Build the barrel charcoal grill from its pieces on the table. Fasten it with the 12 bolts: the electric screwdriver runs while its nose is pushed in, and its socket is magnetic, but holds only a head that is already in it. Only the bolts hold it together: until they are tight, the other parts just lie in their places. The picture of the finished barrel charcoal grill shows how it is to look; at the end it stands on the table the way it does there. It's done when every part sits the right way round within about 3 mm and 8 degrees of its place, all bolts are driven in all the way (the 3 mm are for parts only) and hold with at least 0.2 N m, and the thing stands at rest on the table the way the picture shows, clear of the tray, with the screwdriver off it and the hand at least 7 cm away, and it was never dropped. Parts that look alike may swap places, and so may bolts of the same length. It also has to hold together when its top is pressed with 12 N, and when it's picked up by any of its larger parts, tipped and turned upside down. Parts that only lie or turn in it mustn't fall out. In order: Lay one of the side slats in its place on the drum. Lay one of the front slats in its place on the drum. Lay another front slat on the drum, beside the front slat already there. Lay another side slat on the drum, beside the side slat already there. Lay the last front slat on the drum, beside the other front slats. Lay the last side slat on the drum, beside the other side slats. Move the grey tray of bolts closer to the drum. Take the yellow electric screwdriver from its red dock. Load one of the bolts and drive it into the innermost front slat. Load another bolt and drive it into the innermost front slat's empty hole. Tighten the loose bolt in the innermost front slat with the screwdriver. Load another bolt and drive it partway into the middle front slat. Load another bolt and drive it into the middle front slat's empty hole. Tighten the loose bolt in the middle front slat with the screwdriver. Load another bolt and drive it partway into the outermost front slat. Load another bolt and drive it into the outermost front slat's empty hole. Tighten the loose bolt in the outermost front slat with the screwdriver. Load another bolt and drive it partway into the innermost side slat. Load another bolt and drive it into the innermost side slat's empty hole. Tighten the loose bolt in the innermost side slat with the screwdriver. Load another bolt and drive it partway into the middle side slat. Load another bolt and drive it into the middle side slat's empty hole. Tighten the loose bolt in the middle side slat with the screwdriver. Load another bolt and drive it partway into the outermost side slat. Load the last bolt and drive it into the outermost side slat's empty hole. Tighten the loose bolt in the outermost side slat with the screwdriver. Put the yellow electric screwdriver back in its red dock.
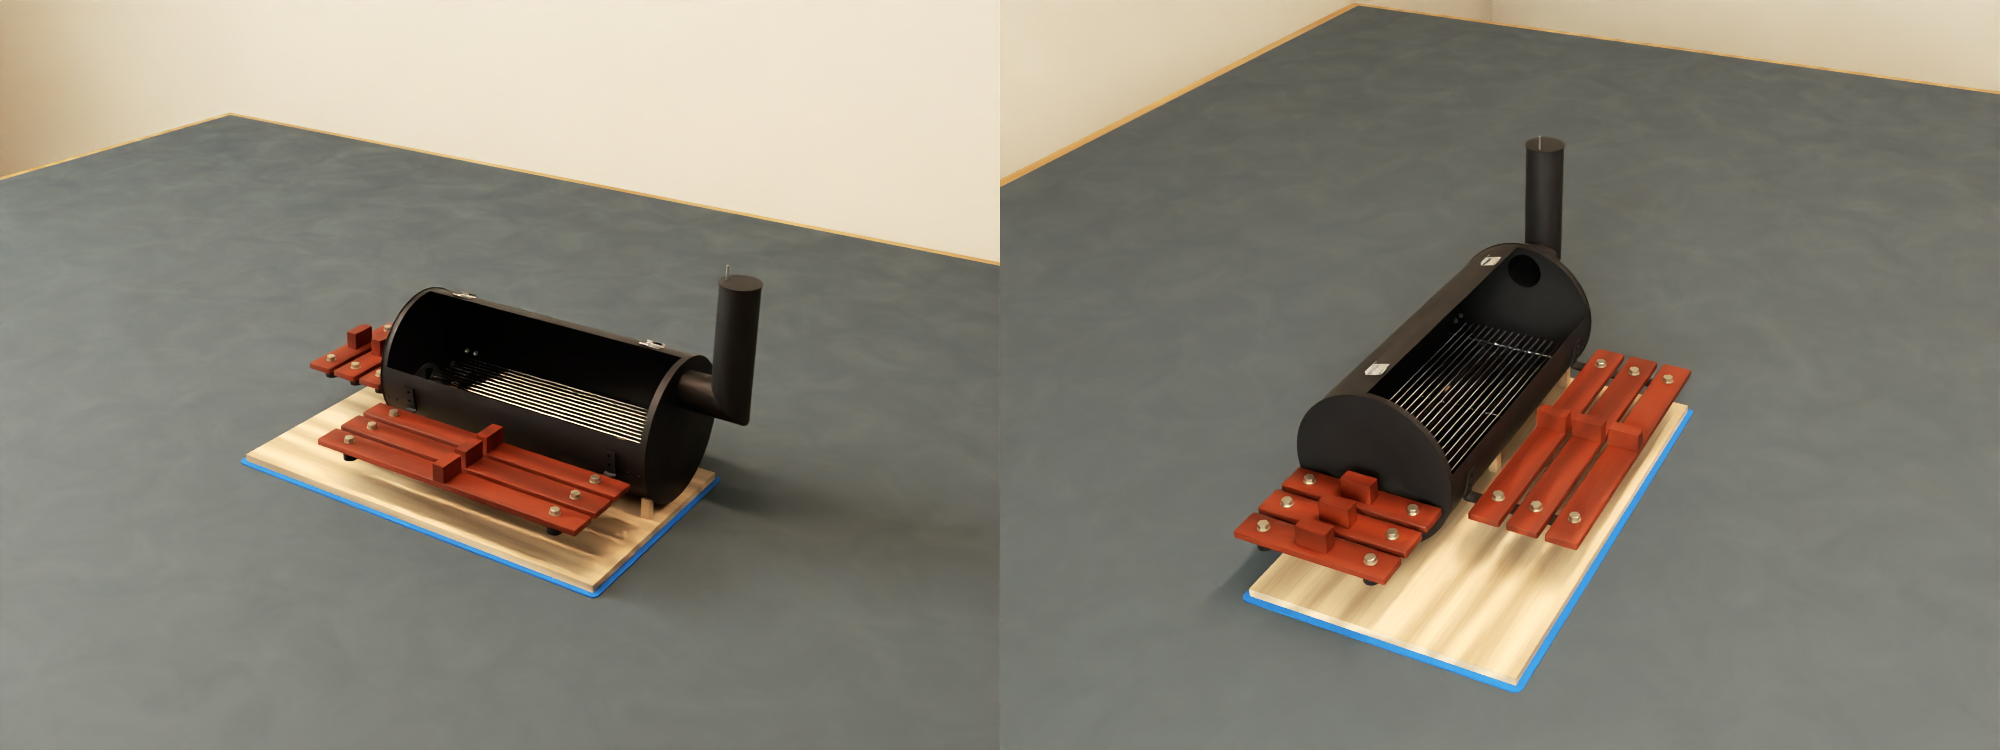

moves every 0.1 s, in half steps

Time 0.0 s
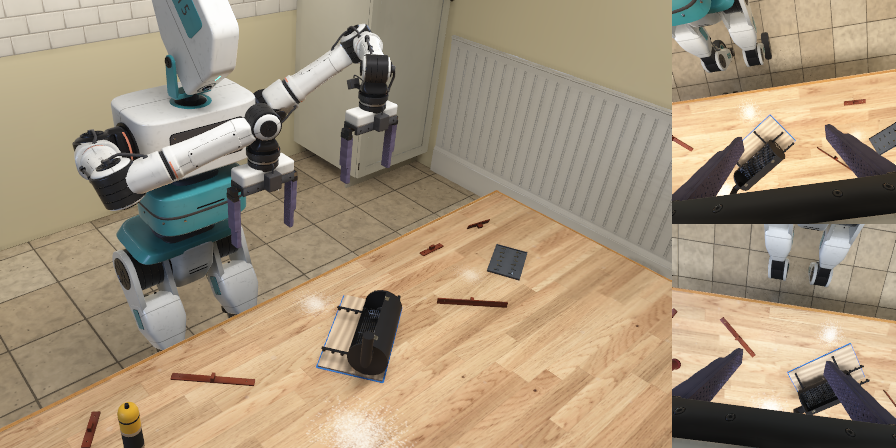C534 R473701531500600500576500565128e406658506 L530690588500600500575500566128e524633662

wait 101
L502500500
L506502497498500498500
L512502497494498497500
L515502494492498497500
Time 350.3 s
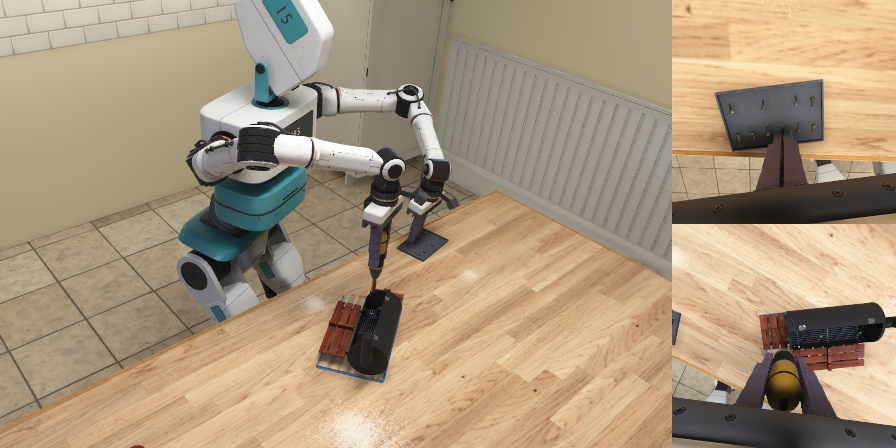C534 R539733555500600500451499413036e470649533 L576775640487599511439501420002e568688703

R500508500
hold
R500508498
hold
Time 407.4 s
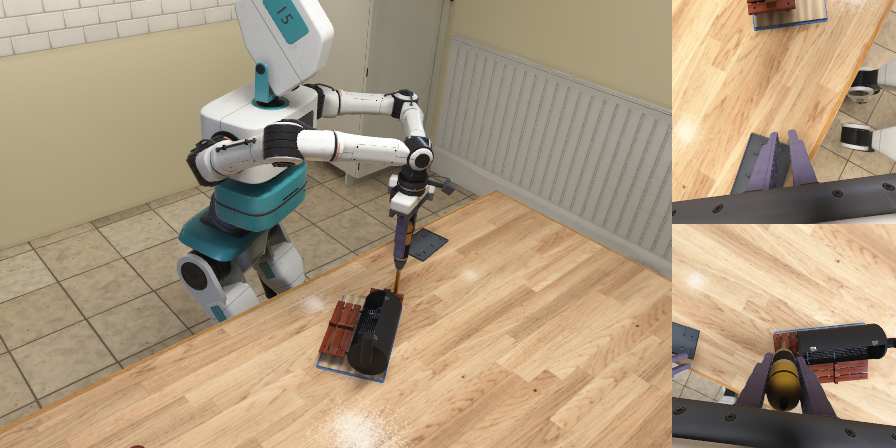C534 R554727557499600500451499413036e482650542 L566760623496597477402500519015e566696713

L520510534528476497500
L520510534526474497500
L520510534522472499500
L520508534520470500500
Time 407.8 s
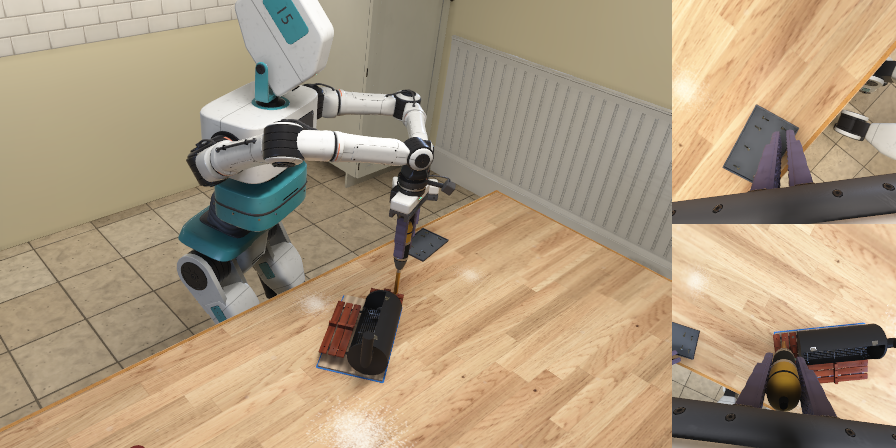C534 R554727557499600500451499413036e482650542 L571763630500600496400500499009e567694708

L518506532518468500500
L518508530516466502500
L515508528514466502500
L515508526510466503500
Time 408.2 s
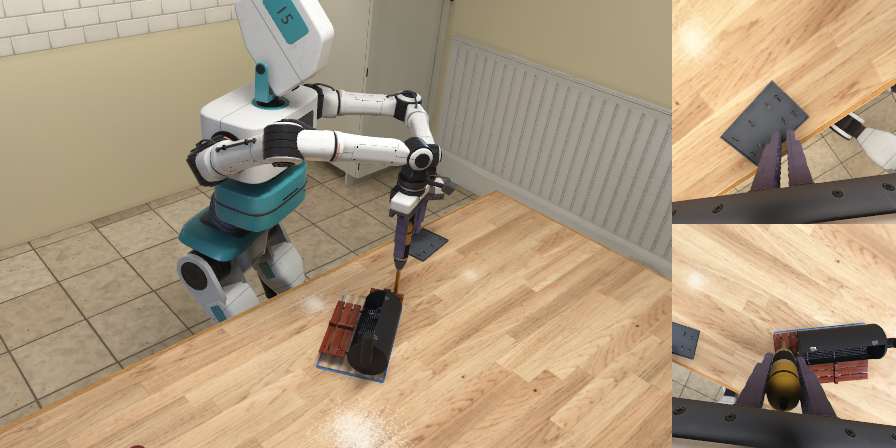C534 R554727558499600500451499413036e482650542 L575764637498600508404500473009e568694706

L517508526508466503500
L517508524508464503500
L515506522506464503500
L513504523504464502500
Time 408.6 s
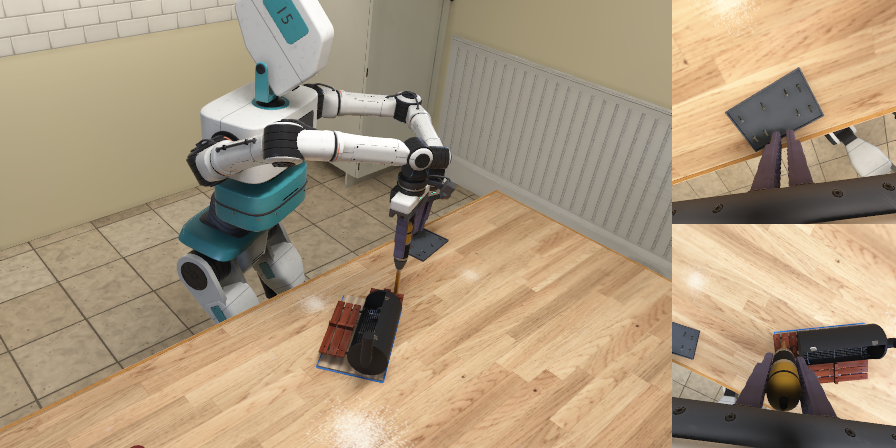C534 R554727557500600500451499413036e482650542 L579766642492599513414500448009e567695707

L513504523502464502500
L511506521502464502500
L512510519502466500500
L514512516500468500500e496498515
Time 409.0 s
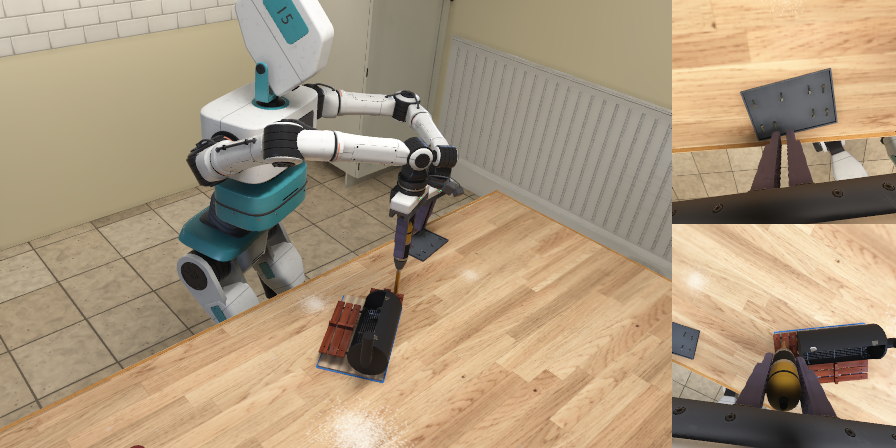C534 R554727557500600500451499413036e482650542 L582768647488599512432500427009e567696711

Re500496502 L510514513500476500500
L505516507500488500500
L500512502500496500500
hold
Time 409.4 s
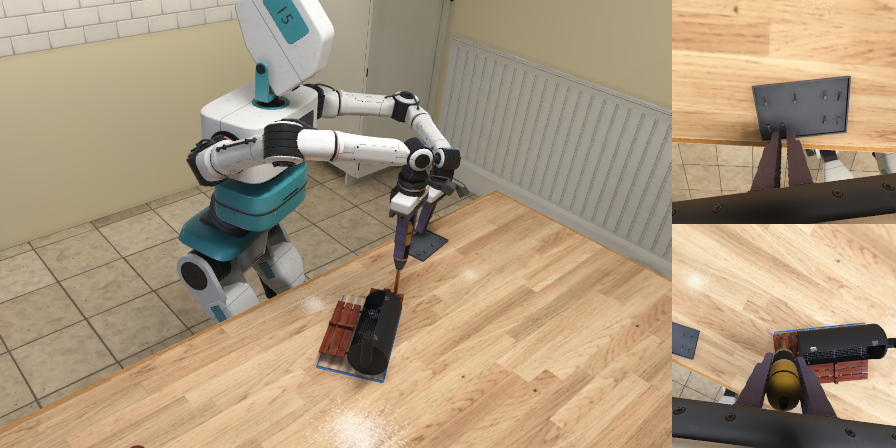C534 R554727557499600500451499413036e482650542 L583770649486598510441500419009e566697712

hold
hold
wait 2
L500500500
Le502492500
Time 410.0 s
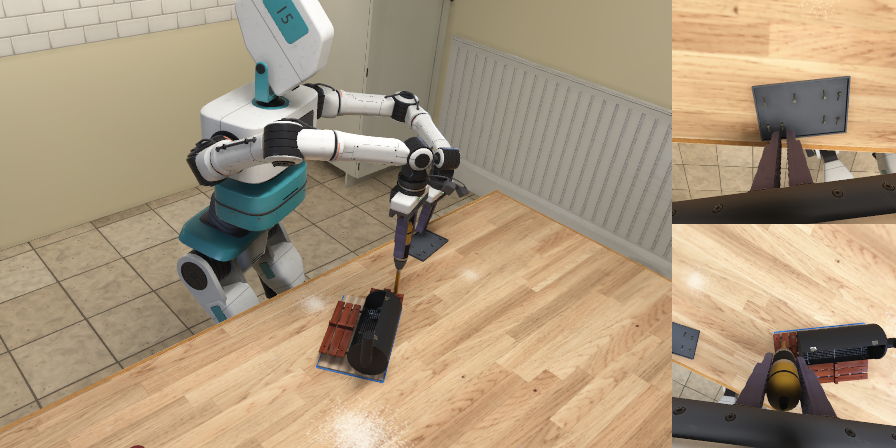C534 R554727558499600500451499413036e482650542 L583770649486599510441500419009e566697712

hold
hold
hold
hold
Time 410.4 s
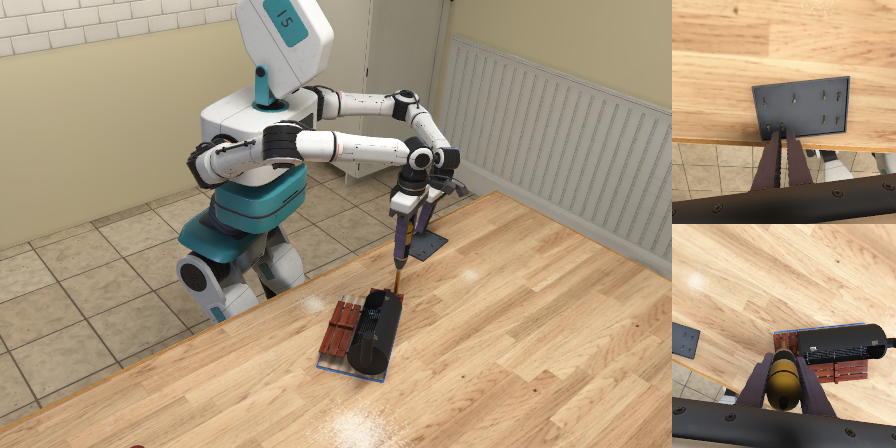C534 R554727558500600500451500413036e482651542 L583770649486599510441500419009e566696712

hold
hold
hold
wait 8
R502498498 L500504500
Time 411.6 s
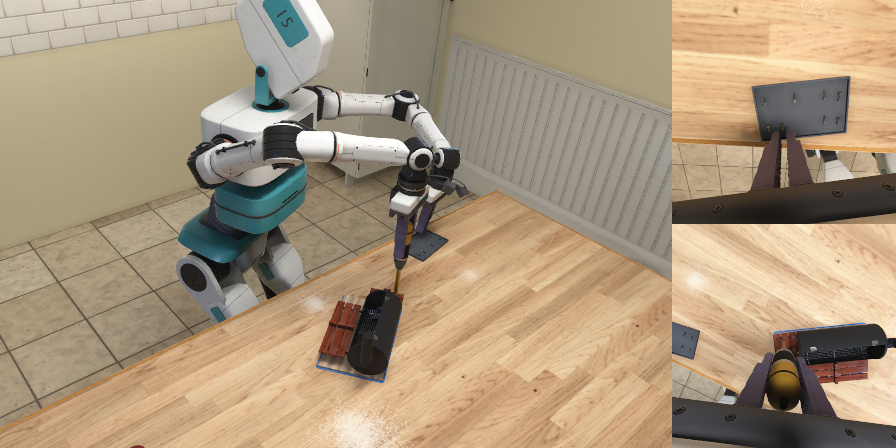C534 R554727557500600500451499413036e482651542 L583771649486599510441500419009e566696712

R509500493 L498508502
R511504491 L498512502
R507506493 L498512502
R504506498 L498508502
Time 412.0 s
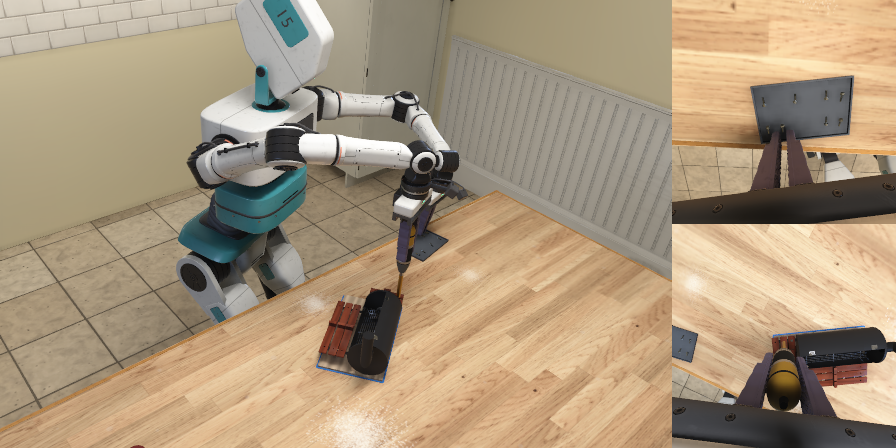C534 R556728556499600500451499413036e483653543 L583773649486599510441500419009e566697712

hold
hold
L500500500
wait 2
R498500500 L500506500
R498504500 L500510500
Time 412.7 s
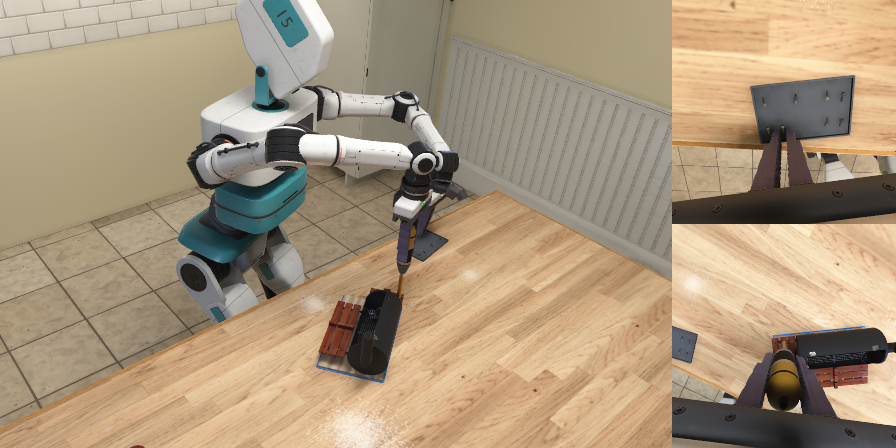C534 R556729556499600500451499413036e483653542 L583773649486599510441500419009e566697713

R498504498 L500510500
L500508498
L500508498
L500506500
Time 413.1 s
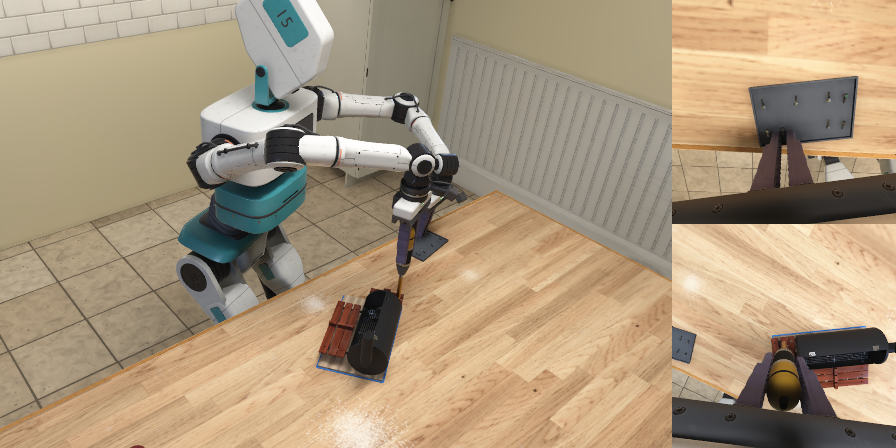C534 R556730556500600500451499413036e483653542 L583775649486598511441500419010e566698712

hold
L500508500
hold
hold
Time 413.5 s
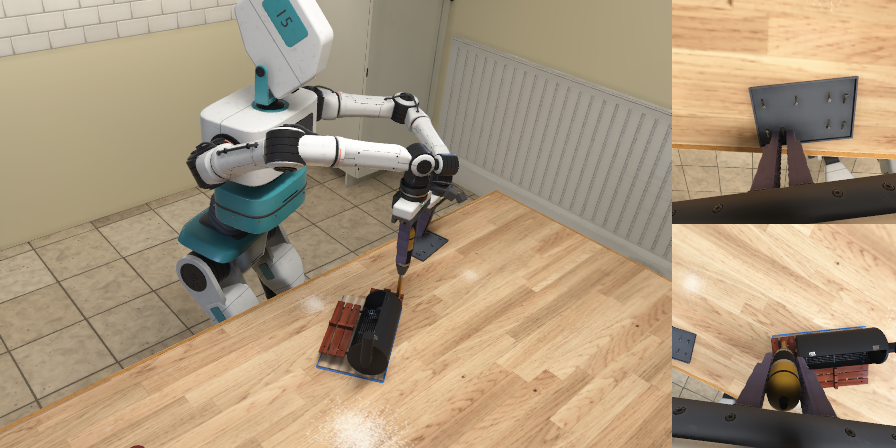C534 R556730556500600500451499413036e483653542 L583775649486598511441500419009e566698712

hold
R500498502 L500508500500502500490
R502502502
R502504502
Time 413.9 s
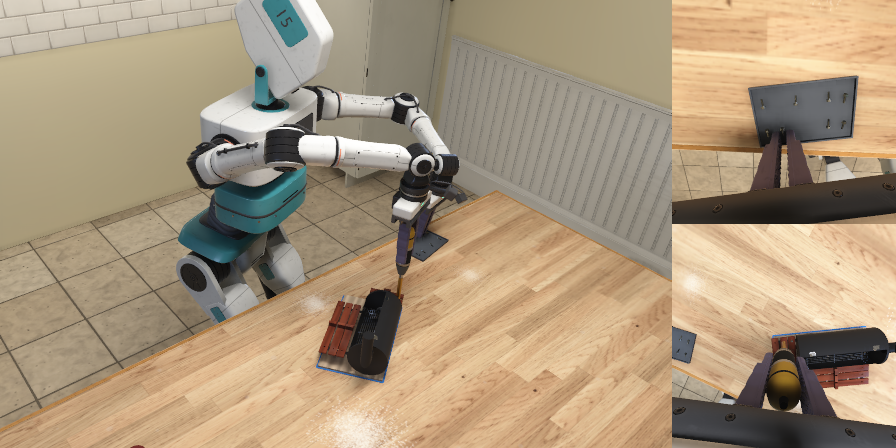C534 R556730556500600500451500413036e483653542 L583775649486598511440501420009e566698712

R502506502
R500504502
hold
hold
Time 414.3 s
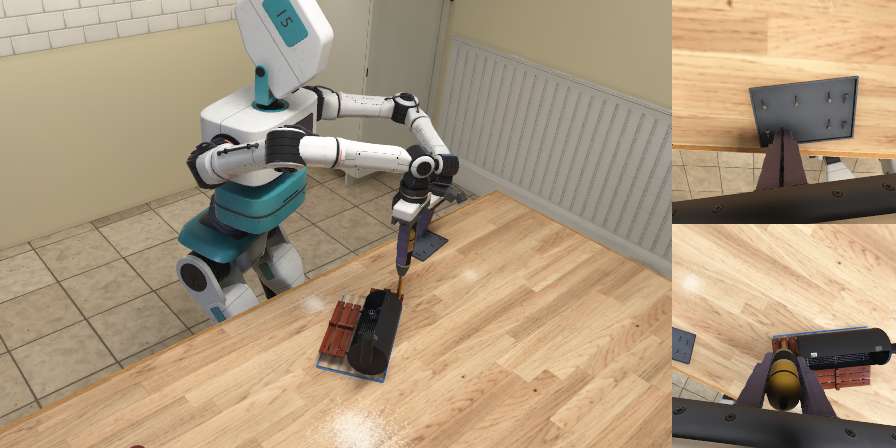C534 R556731556500600499451499413036e484654542 L583775649486598511440501420002e566698712

hold
hold
hold
hold
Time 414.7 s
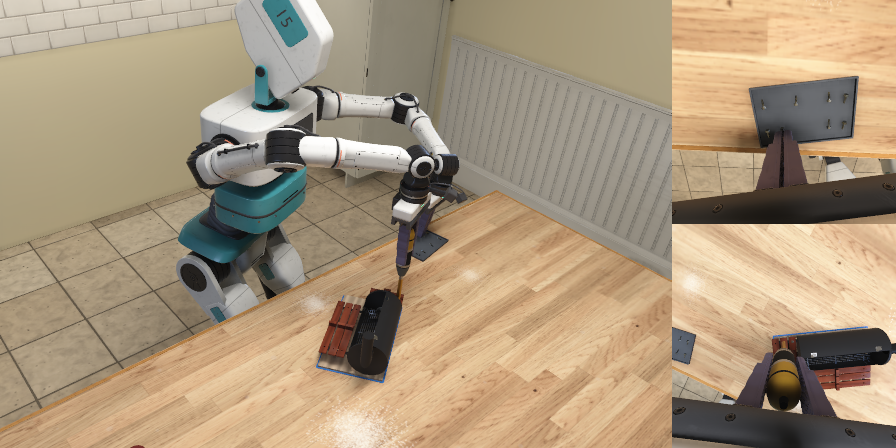C534 R556731556500600500451500413036e484654542 L583775649486598511440501420002e566698712

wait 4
R502502502
hold
R500500504
hold
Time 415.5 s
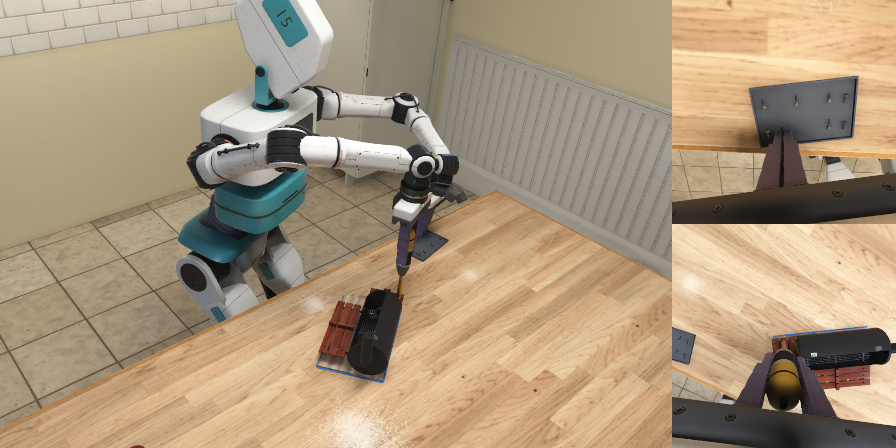C534 R556731556500600499451499413036e484654542 L583775649486598511440501420002e566698712

R498502500
R498502496
R497502494
R497504494
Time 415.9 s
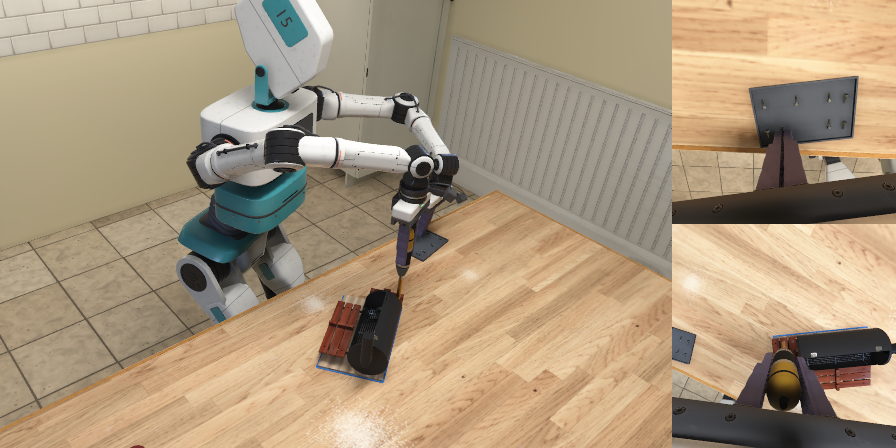C534 R556731556500600500452500413036e483654541 L583775649486598511440501420002e566698712

R500504496
R502504496
hold
hold
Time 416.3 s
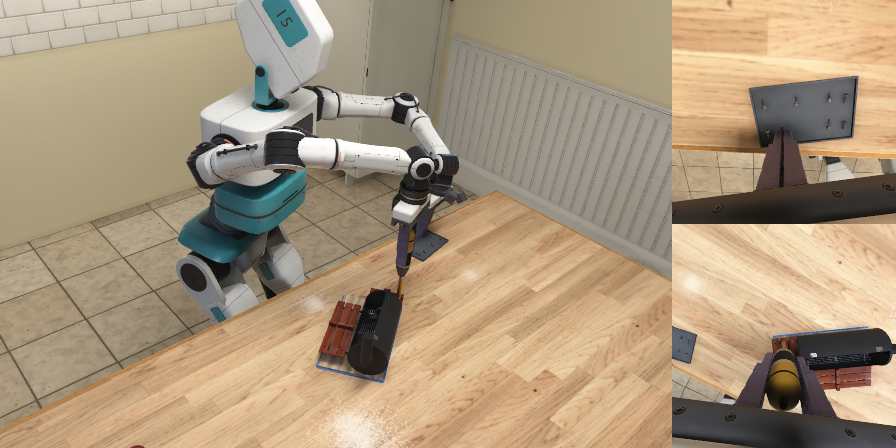C534 R556731556500600501451501413036e483654541 L583775649486598511440501420002e566698712

R502502500
hold
R502504504
R502504504
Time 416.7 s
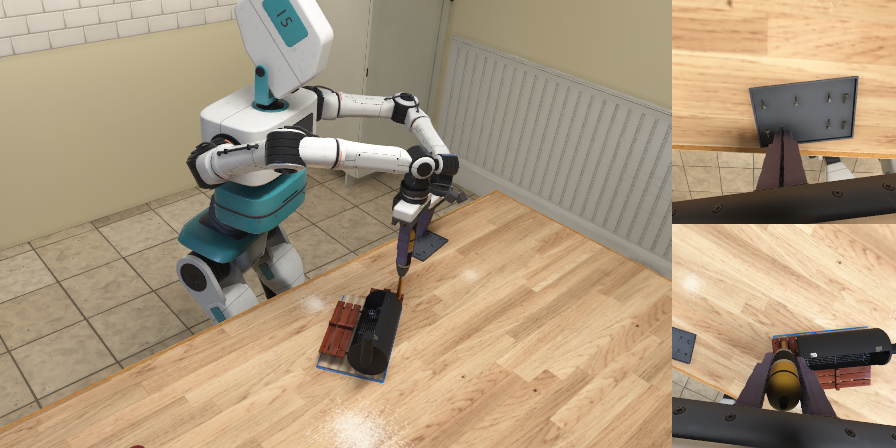C534 R556731556500600500451500413036e484654542 L583775649486598511440501420002e566698712

R500504504
hold
R500502498
hold
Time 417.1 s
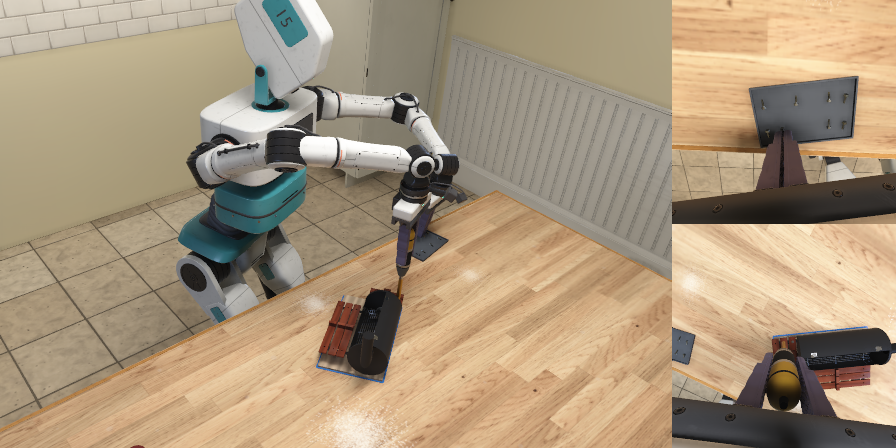C534 R556731556500600499452499413036e484654542 L583775649486598511440501420002e566698712

hold
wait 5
R500504498
R500506498
R500508500
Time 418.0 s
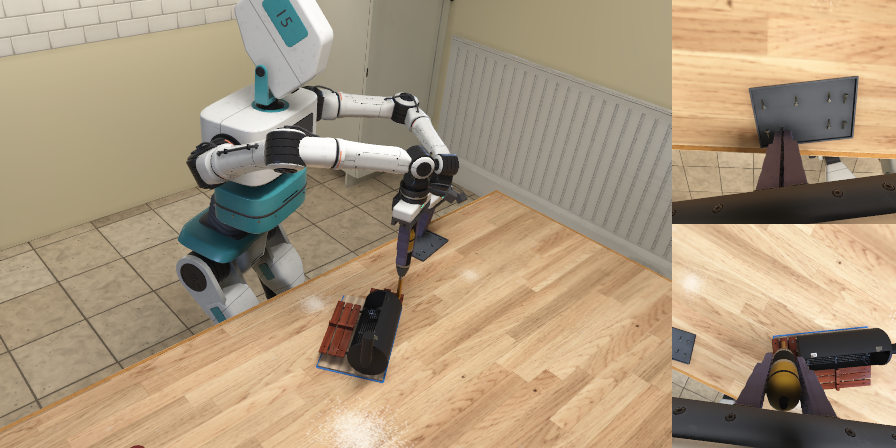C534 R556731556500600500451500413036e484654542 L583775649486598511440501420002e566698712

R500508500
R500508500
hold
hold
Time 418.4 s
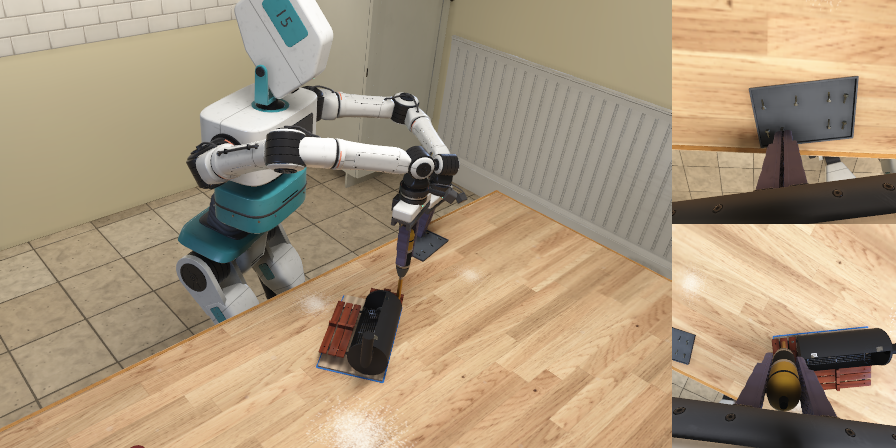C534 R556732556500600500451500413036e484654542 L583775649486598511440501420002e566698712

hold
hold
hold
R500508500
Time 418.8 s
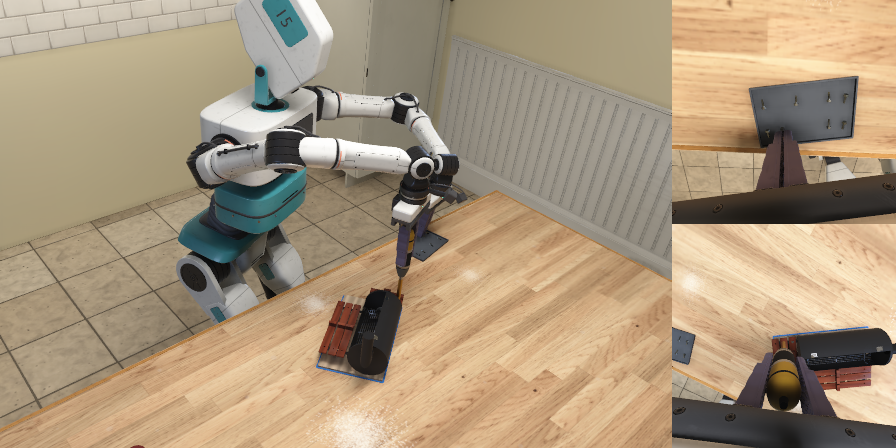C534 R556732556500600500451500413036e484654542 L583775649486598511440501420002e566698712

hold
hold
hold
hold
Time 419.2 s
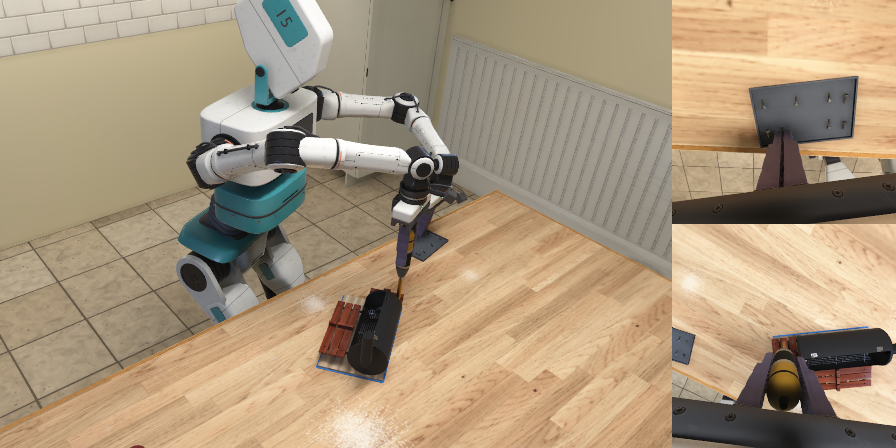C534 R556732556500600500451500413036e484654542 L583775649486598511440501420002e566698712

hold
hold
R500502500
R500496500
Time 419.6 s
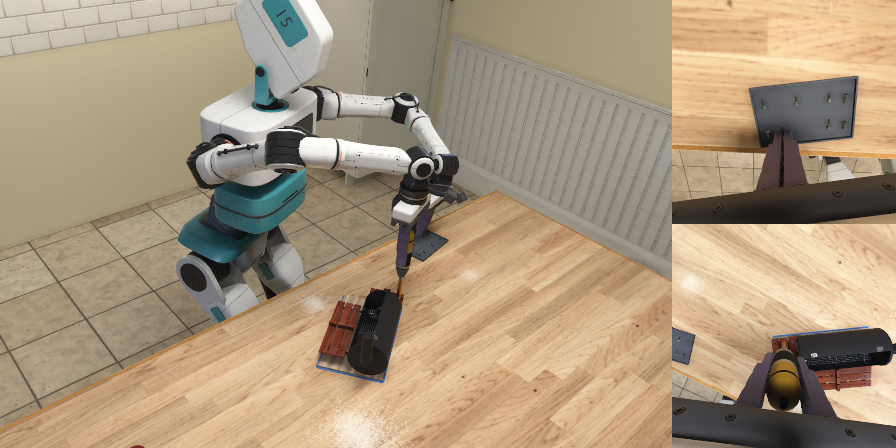C534 R556732556500600500451500413036e484654542 L583775649486598511440501420002e566698712

hold
hold
hold
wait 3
R500502498
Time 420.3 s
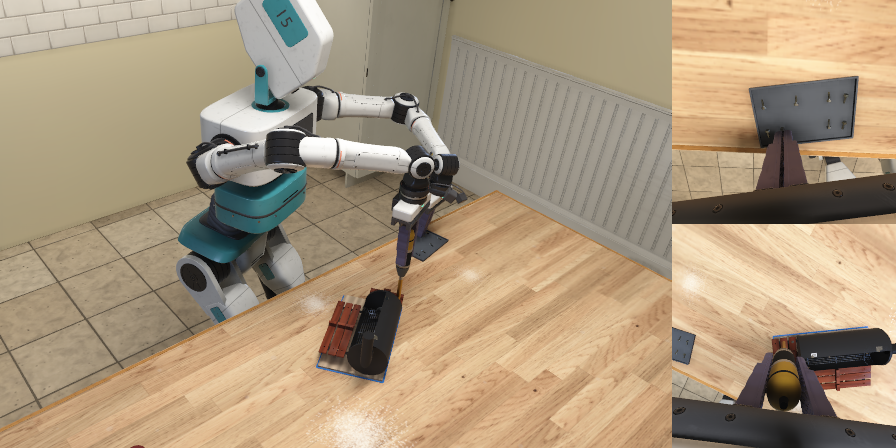C534 R556732556500600500451500413036e484654542 L583775649486598511440501420002e566698712

R500504498
R500508498
hold
R500508500
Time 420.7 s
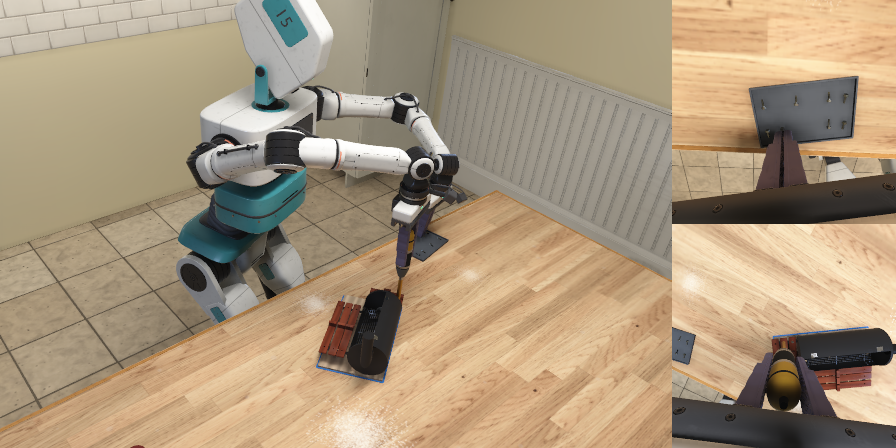C534 R556732556500600500451500413036e484654541 L583775649486598511440501420002e566698712

R500508500
hold
R500508500
R500508502
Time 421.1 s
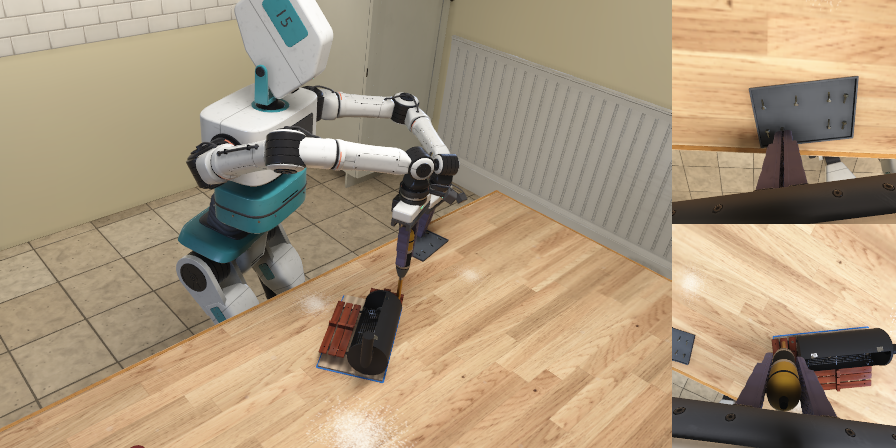C534 R556732556500600500451500413036e484654542 L583775649486598511440501420002e566698712

hold
R500508500
hold
hold
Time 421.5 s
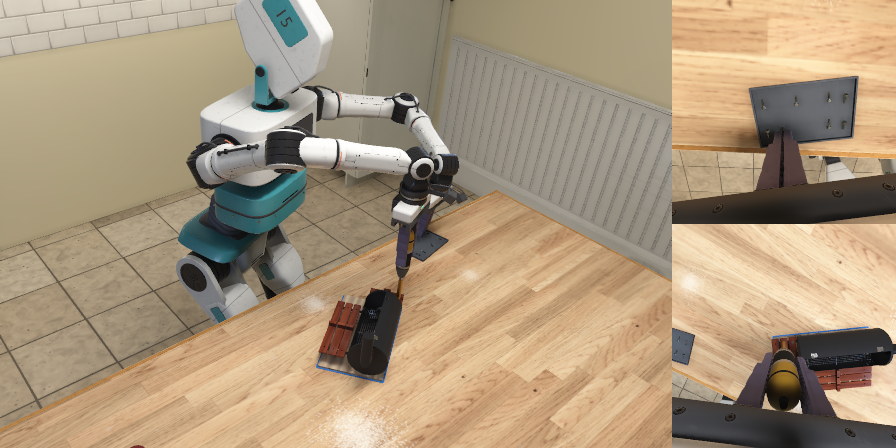C534 R556732556500600499451500413036e484654542 L583775649486598511440501420002e566698712

hold
R500508500
hold
hold
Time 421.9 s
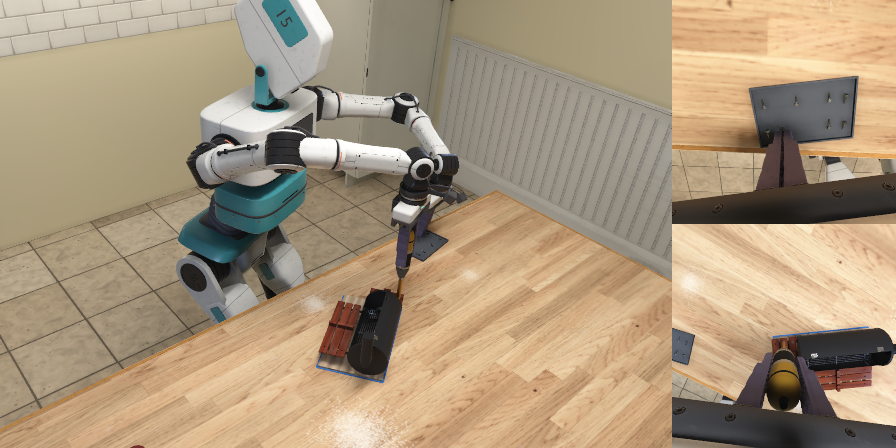C534 R556732556500600500451500413036e484655542 L583775649486598511440501420002e566698712

hold
R502508500
hold
hold
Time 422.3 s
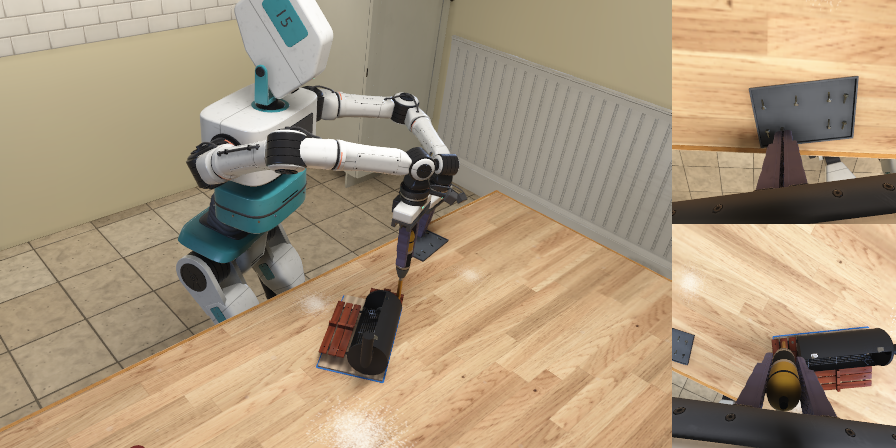C534 R556733556500600500451499413036e484655542 L583775649487598511440501420002e566698712

hold
hold
R500506500
hold
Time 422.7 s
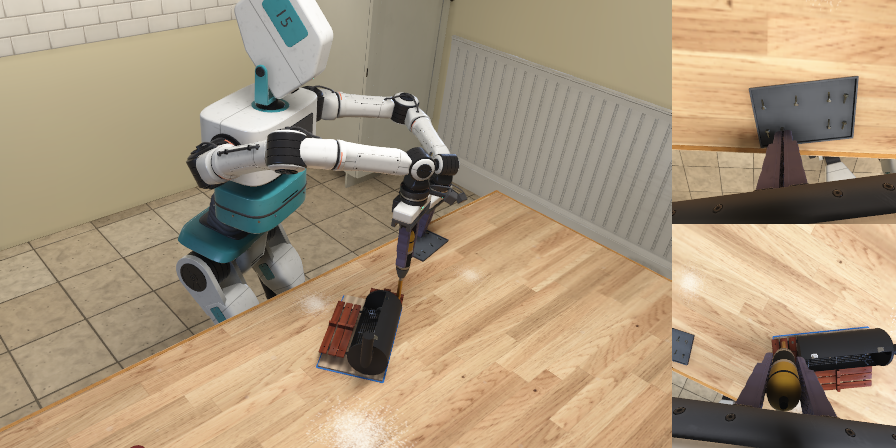C534 R556733556500600500451499413036e484655542 L583775649486598511440501420002e566698712

R498506498
R498508498
hold
hold
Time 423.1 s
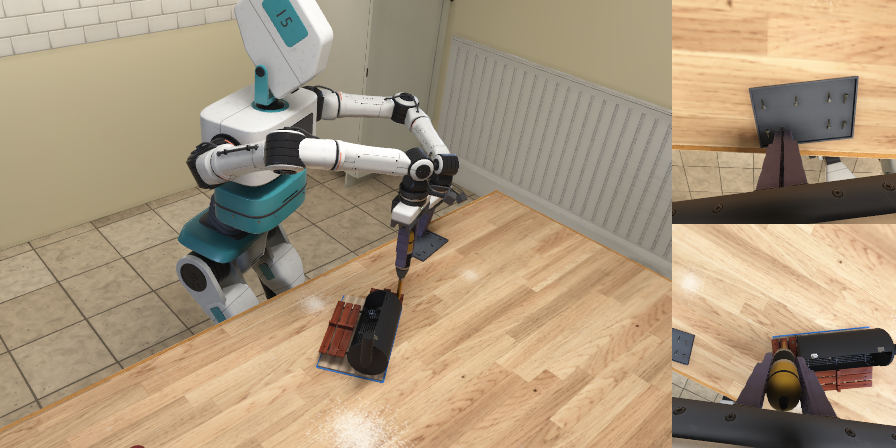C534 R556733556500600500452500413036e483655541 L583775649486598511440501420002e566698712

hold
hold
hold
R500502500
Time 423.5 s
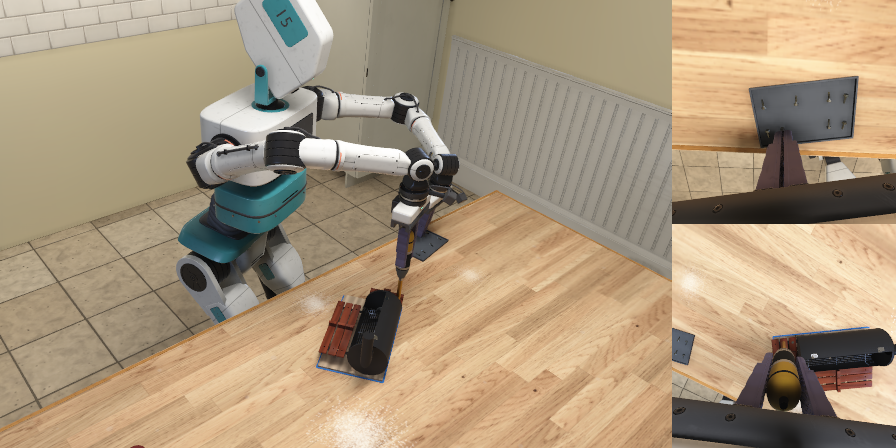C534 R556733556500600500451500413036e484655541 L583775649486598511440501420002e566698712

R500498500
hold
R500500500
hold
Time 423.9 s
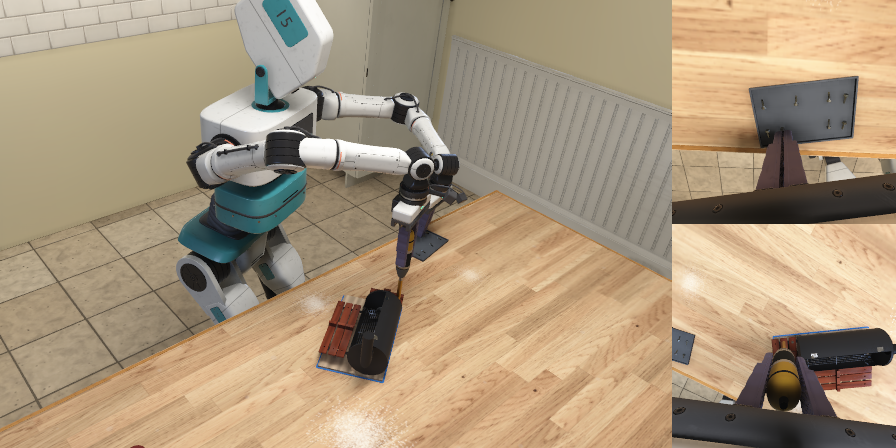C534 R556732556500600500451500413036e484654541 L583775649486598511440501420002e566698712

hold
hold
hold
hold
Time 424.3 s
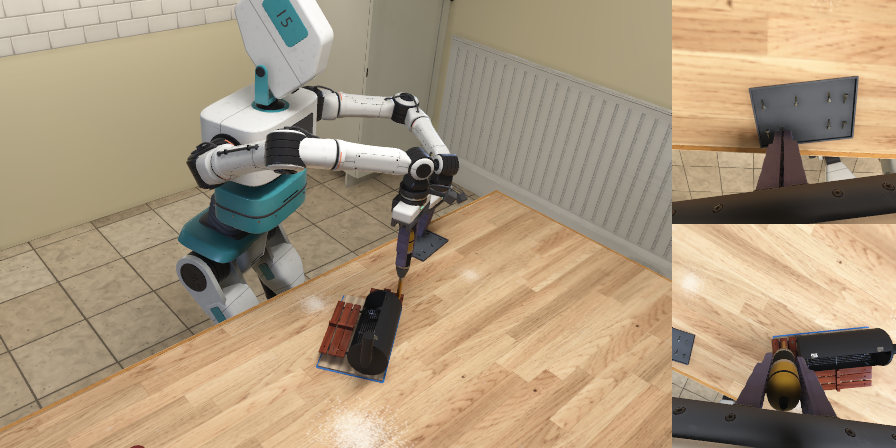C534 R556732556500600500451500413036e484654541 L583775649486598511440501420002e566698712

hold
hold
hold
hold
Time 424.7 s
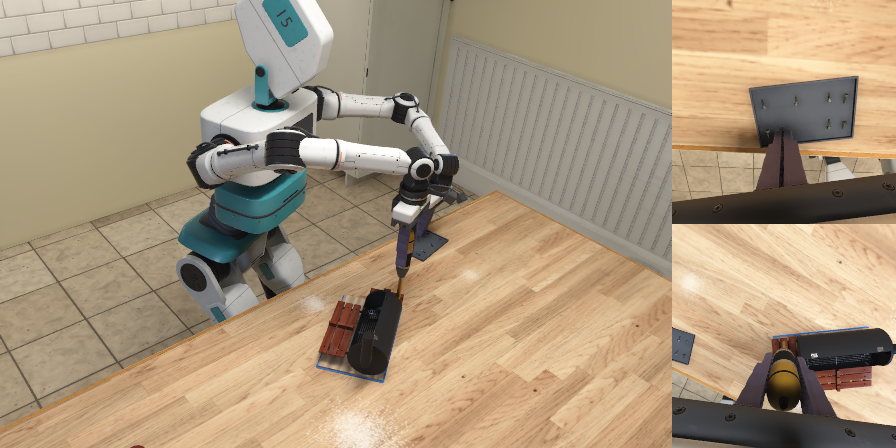C534 R556732556500600500451500413036e484654541 L583775649486598511440501420002e566698712

R498486500
R498466500
R488438501
R474424505
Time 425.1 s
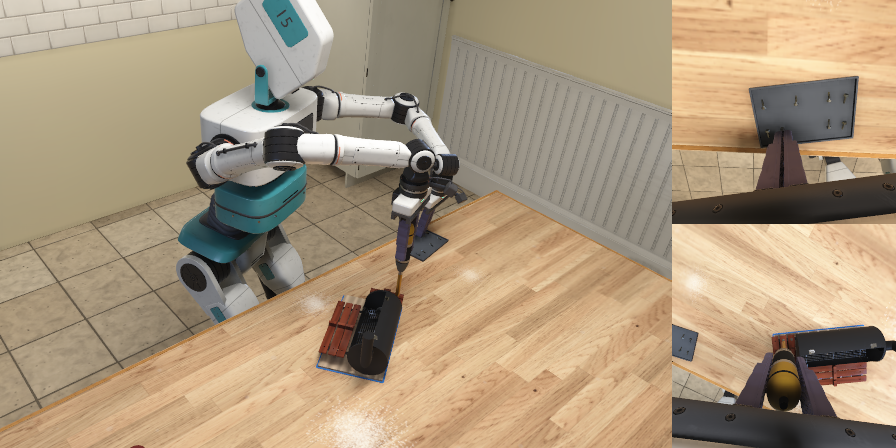C534 R555725556500600500452499413036e482652542 L583775649486598511440501420002e566698712

R449450512e452460490
R430490519
R440526517
R467544512
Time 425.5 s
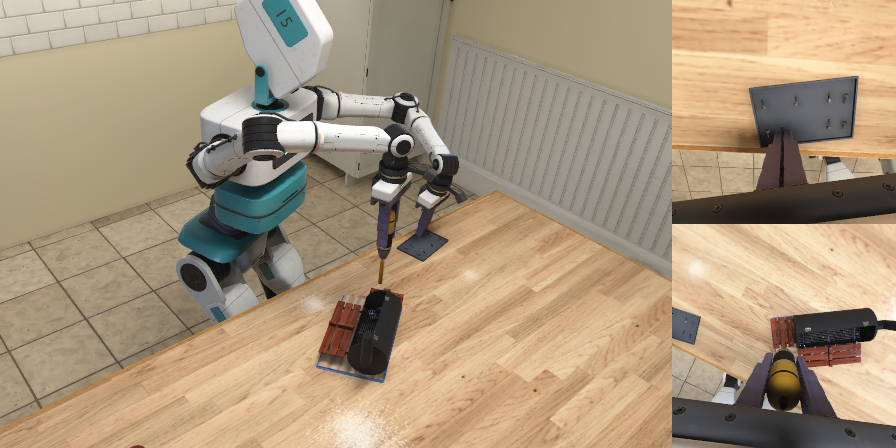C534 R543721559500600499451499413036e471646538 L583775649486598511440501420002e566698712

R487546506
R495536505
R498520502
hold
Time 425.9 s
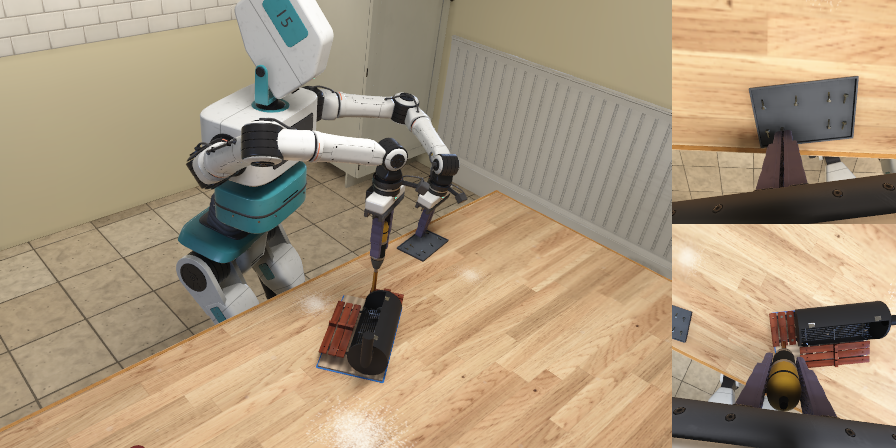C534 R540730560499600500451499413036e472648536 L583775649486598511440501420002e566698712

hold
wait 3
R504498498
hold
R502498498
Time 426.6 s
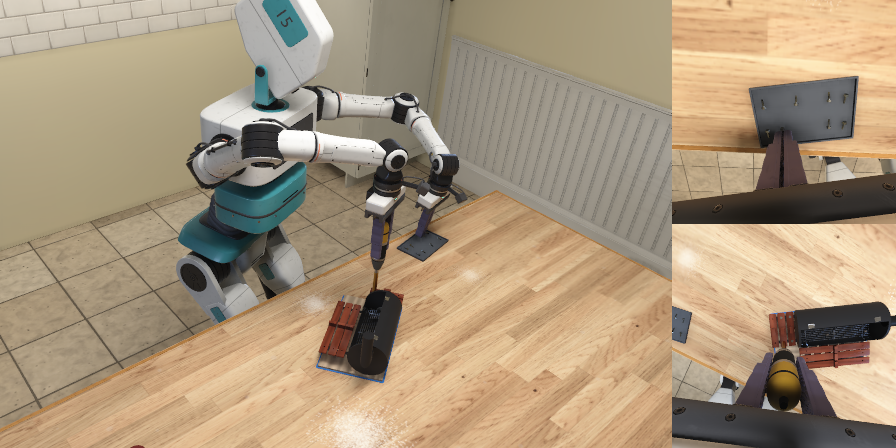C534 R540730560500600500451500413036e472648536 L583775649486598511440501420002e566698712

R502498500
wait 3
R500500500
R500504502
R500508502
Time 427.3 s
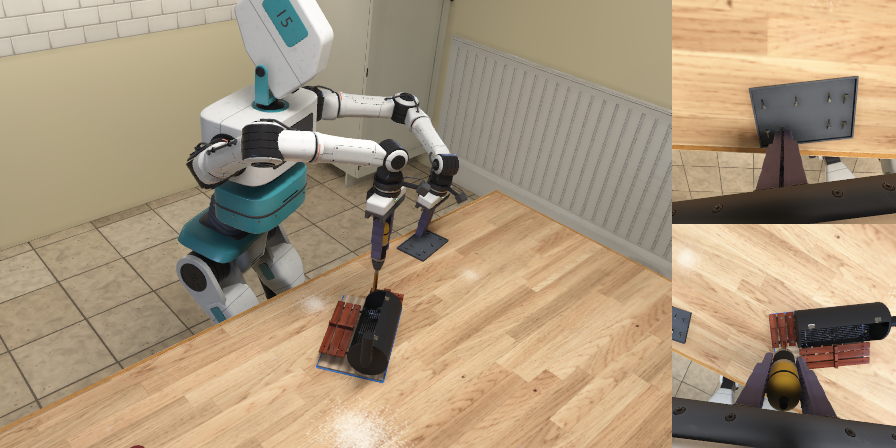C534 R541730560500600500451500413036e472648536 L583775649486598511440501420002e566698712

R500506500
R502504500
R502504502
R502504502
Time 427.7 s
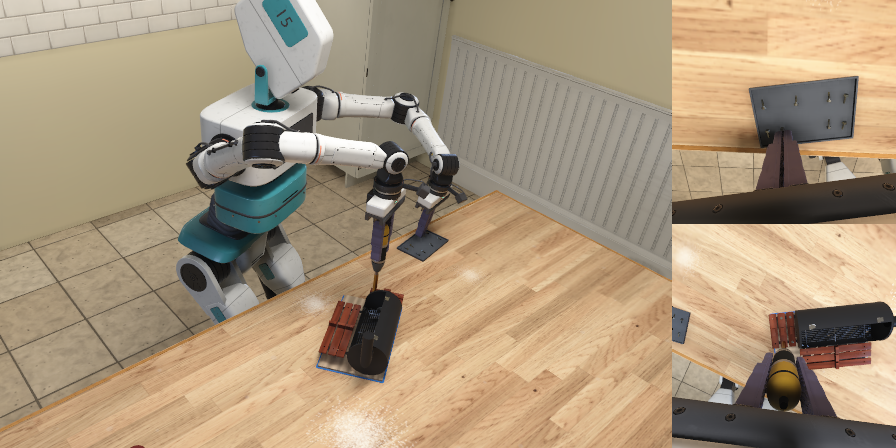C534 R541732560499600500451499413036e473649536 L583775649486598511440501420002e566698712

R502504500
hold
hold
hold
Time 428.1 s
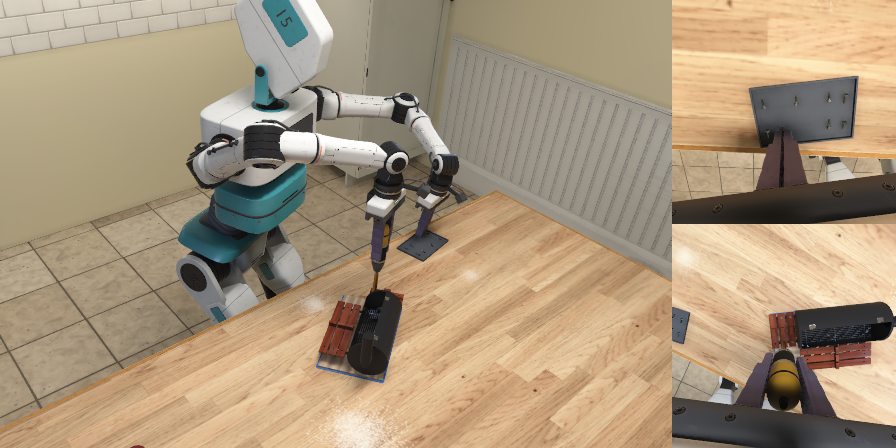C534 R541732560499600499451499413036e473649536 L583775649486598511440501420002e566698712

hold
R500504500
hold
R500502500
